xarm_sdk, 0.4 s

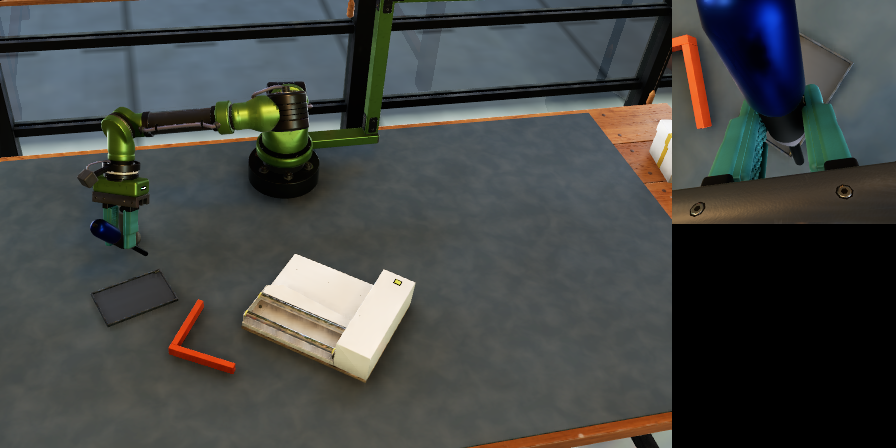R 313 -380 141, 48 -12 -87, -50 -85 -16, 29. Camera 1477 -307 1243, -70 21 -68, 23 97 7
arm.set_servo_cartesian([312.6, -379.9, 140.8, -169.7, -27.8, -35.5])
arm.set_gripper_position(266)

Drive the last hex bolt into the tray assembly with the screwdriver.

arm.set_servo_cartesian([285.0, -348.6, 158.1, -173.5, -50.9, -25.5])
arm.set_gripper_position(0)
